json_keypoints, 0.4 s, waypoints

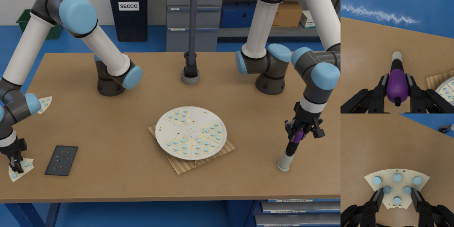R 564 -729 24, 0 -1 -100, -94 -34 0, 58. L 581 344 200, -1 0 -100, 17 -98 0, 35. Camera 1305 -138 1034, -71 2 -70, 2 100 0
{"right": {"points": [563.5, -728.5, 143.6, 600.5, -716.2, 23.5, 526.9, -742.8, 23.6]}, "left": {"points": [582.0, 344.8, 320.5, 585.7, 317.4, 200.5, 576.1, 371.5, 200.5]}}

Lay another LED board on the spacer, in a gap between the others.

{"right": {"points": [564.7, -728.5, 145.7, 595.2, -717.7, 25.4, 532.4, -741.0, 26.0]}, "left": {"points": [581.9, 344.6, 320.4, 584.6, 322.0, 200.4, 576.7, 366.5, 200.4]}}
